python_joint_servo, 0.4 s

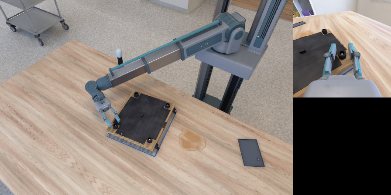R joints 33 77 186 186 75 -100 75, 808 -227 104, 33 92 -21, 94 -33 0, 36. Torso joints 605. Base. Camera 1216 299 1032, -52 -40 -76, -59 80 -2
arm.servo_j([0.569, 1.351, 0.186, 0.186, 1.309, -1.739, 1.304])
arm.gripper.move(0.036)
torso.move(0.605)
base.move(0.000, 0.000, 0.000)

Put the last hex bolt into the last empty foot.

arm.servo_j([0.518, 1.411, 0.160, 0.160, 1.196, -1.691, 1.463])
arm.gripper.move(0.030)
